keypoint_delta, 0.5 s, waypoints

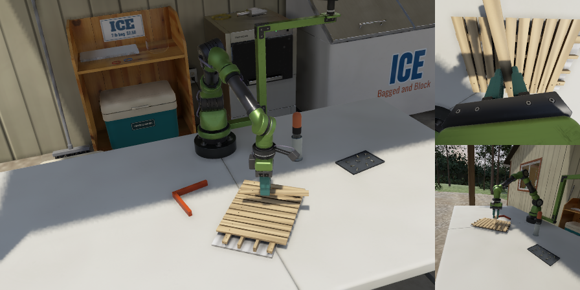R 88 772 1086, 0 100 1, -17 1 -99, 22. Camera 1622, -4 49 87, 100 8 0

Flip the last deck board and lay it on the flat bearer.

R433518385503501493493500504
